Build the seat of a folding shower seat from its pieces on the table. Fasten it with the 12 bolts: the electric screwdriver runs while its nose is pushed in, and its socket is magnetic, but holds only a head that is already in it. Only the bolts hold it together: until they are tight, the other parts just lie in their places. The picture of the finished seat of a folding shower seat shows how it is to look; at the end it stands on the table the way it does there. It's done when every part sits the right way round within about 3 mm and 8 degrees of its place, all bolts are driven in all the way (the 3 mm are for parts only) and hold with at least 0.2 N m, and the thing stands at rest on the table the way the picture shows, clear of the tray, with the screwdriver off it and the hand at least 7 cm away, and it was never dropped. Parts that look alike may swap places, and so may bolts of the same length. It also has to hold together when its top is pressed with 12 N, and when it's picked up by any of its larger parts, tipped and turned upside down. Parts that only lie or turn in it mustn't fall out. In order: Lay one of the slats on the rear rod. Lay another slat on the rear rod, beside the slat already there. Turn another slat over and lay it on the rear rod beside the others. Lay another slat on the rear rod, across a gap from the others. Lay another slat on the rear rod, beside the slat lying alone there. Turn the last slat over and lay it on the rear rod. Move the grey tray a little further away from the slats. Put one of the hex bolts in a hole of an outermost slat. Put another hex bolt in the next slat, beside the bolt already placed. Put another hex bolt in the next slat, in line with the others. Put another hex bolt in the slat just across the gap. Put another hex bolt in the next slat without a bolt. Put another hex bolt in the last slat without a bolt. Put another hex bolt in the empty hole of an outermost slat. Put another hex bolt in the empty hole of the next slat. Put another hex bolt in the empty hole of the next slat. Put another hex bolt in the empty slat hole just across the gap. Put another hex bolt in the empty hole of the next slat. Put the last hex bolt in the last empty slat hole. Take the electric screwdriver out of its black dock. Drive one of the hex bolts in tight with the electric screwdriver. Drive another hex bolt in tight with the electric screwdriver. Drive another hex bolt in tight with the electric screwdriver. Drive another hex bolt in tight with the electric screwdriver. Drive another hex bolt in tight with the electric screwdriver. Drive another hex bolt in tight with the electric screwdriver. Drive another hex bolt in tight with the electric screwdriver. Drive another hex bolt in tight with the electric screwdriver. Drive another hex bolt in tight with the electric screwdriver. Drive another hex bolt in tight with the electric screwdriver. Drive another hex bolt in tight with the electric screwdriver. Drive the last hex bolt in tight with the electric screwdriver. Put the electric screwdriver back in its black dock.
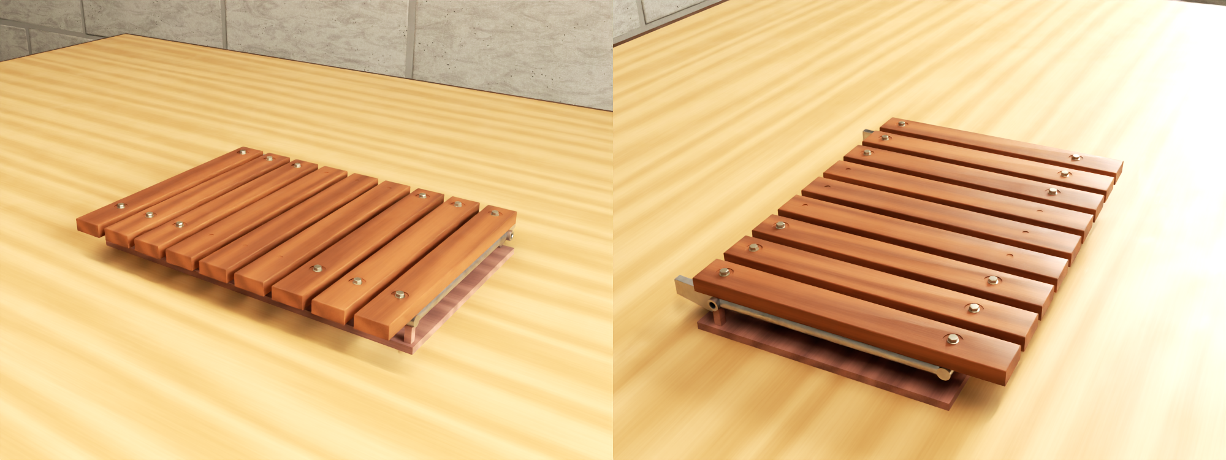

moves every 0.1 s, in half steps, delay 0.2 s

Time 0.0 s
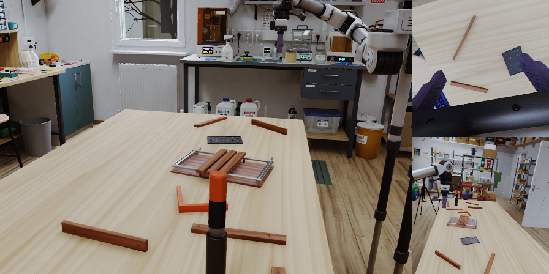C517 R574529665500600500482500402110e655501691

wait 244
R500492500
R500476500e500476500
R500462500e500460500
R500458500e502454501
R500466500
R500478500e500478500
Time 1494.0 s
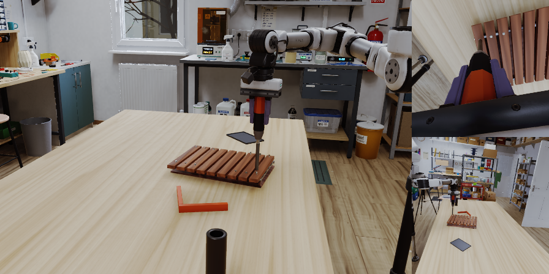C517 R537571523500600500407500537030e608512578

hold
R500500500
R498500499
hold
R500500497
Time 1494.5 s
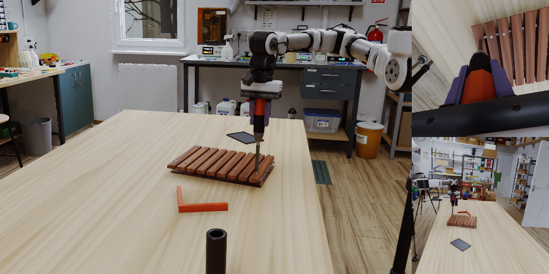C517 R537571523500600500407500537030e608513578

hold
R501500498
R502498501
hold
hold
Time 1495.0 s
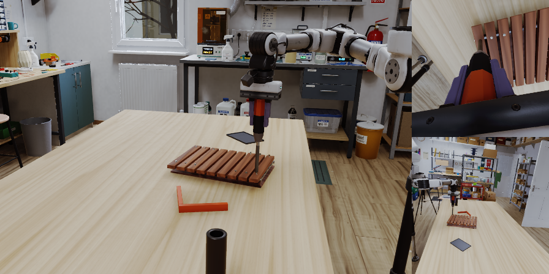C517 R537572522500600500407500537030e608513578

hold
hold
R501498498
R502500497
hold
hold
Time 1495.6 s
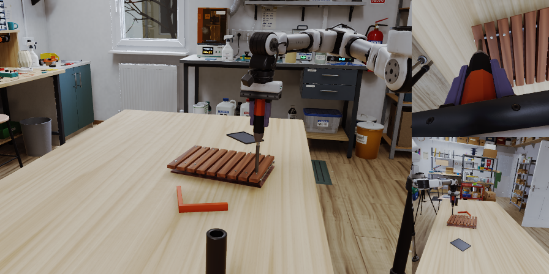C517 R537572522500600500407500537030e608513578

hold
hold
hold
hold
hold
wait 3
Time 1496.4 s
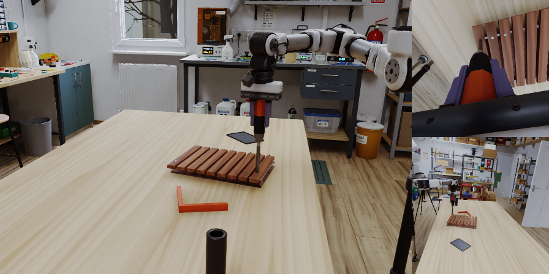C517 R537572522500600500407500537030e608513578

hold
hold
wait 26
R503500500
R503502500
hold
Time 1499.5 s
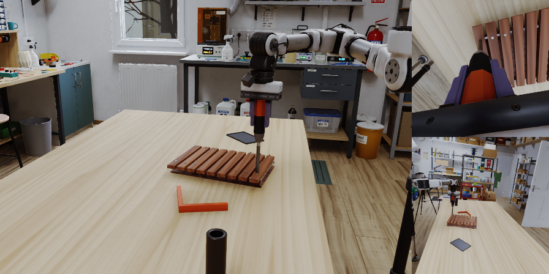C517 R537572522500600500407500537030e608513578

R500504500
hold
R500504500
R500504500
R500506500
R500506503
hold
